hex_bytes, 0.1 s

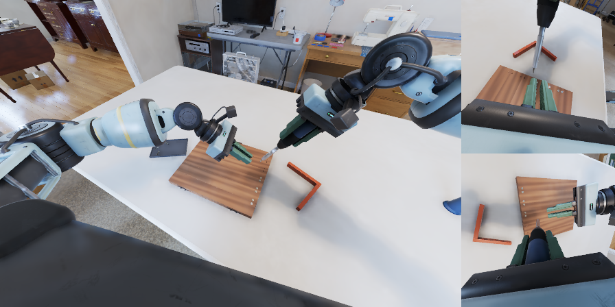R 153 275 283, -44 89 11, -86 -46 21, 32. L 51 371 293, 77 61 -19, -24 1 -97, 9. Base. Head 14 50. Camera 1256, 0 77 64, 100 0 0

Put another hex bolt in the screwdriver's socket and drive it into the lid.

7C482587490B8017FEFFF75685F860800800800E98800800800800800
